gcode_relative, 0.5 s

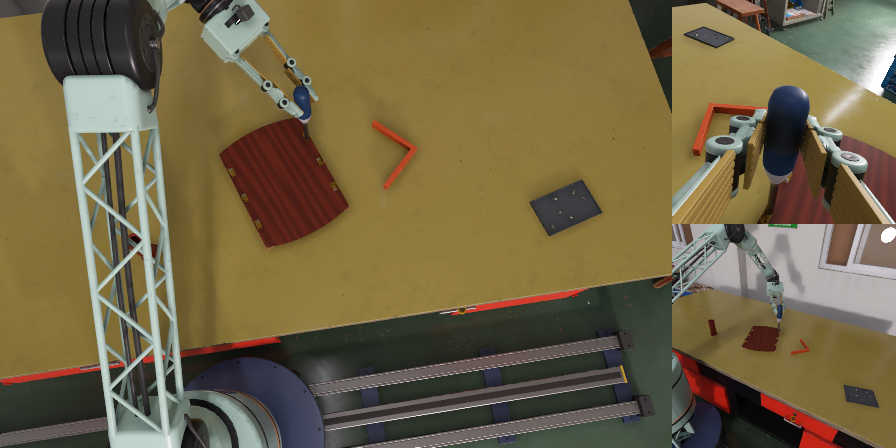R 721 -306 200, -67 -58 -47, -65 76 0, 35. Base. Camera 107 -308 1235, 30 -3 -95, -13 -99 -1

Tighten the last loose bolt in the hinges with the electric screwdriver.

G91 G1 X-0.3 Y0.2 Z-0.1 A0.0 B0.0 C0.0 S26.0
